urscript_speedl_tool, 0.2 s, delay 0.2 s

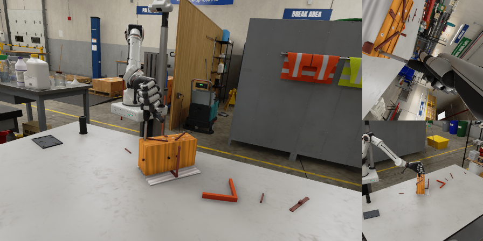R -142 207 747, -21 31 -93, 97 -3 -23, 0, tips 90 137 112, 31 55 103, 8 51 80, -17 53 71, -42 61 68. Base. Camera 503, 3 30 95, 100 -10 0

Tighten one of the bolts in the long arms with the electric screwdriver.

speedl(in_tool([-0.019, 0.000, -0.008, 0.00, 0.00, 0.00]), a=5)
rq_move(255)
set_thumb([0.000, 0.000, 0.000])
set_index([0.000, 0.000, 0.000])
set_middle([0.000, 0.000, 0.000])
set_ring([0.000, 0.000, 0.000])
set_little([0.000, 0.000, 0.000])
set_base([0.000, 0.000, 0.00])
